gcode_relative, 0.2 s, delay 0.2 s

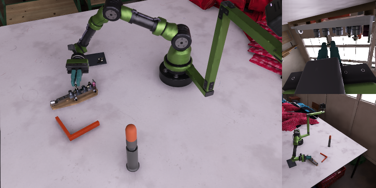R 473 -40 76, 31 94 -13, -95 31 -1, 11. Camera 510 875 858, -25 -67 -70, -93 35 -1

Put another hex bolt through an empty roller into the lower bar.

G91 G1 X-0.1 Y0.7 Z-4.6 A-0.1 B1.1 C0.0 S8.2
